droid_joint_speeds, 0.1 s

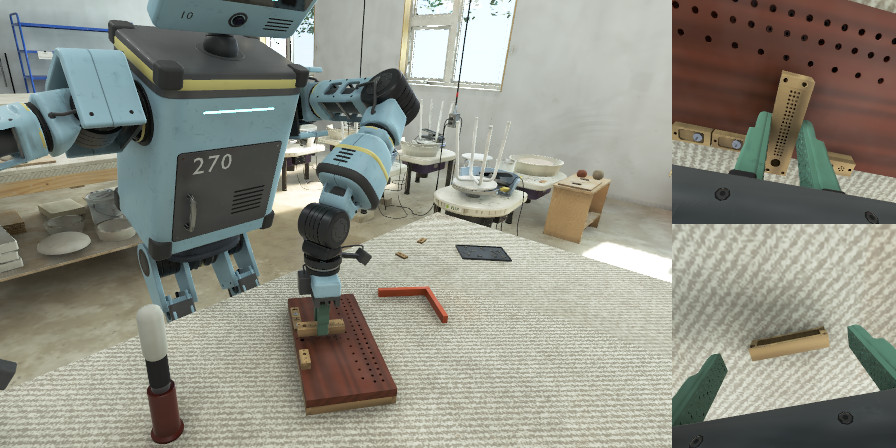R joints 48 80 -45 89 -99 74 -95, 396 -572 837, 0 0 -100, 98 20 0, 109. L joints 120 -4 -132 90 -76 48 141, 426 -22 826, 0 0 -100, 83 -55 0, 24. Torso joints 457. Base. Camera 909 -492 1303, -64 67 -37, 71 70 4

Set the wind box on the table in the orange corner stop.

[0.00, 0.00, 0.00, 0.00, 0.00, 0.00, 0.00, 0.01, -0.06, -0.01, -0.02, -0.02, -0.07, -0.02, 0.04, 1.00, 0.000, 0.000, 0.000, 0.00]
